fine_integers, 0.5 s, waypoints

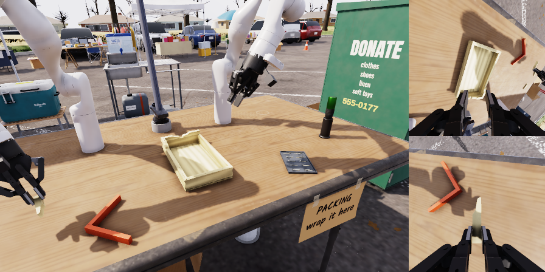R 482 -445 102, 27 30 -92, 28 -93 -22, 15. L 452 167 252, -11 -48 -87, 30 -85 43, 31. Camera 1073 -218 460, -83 35 -43, 41 91 -4
48194,-44544,10242,-28160,-3536,-4494,1546,45222,16697,25196,26210,3643,-2533,3147

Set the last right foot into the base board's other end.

45905,-30639,13887,-26612,-1315,-3522,16,46033,5410,25903,23760,1604,-2828,3146
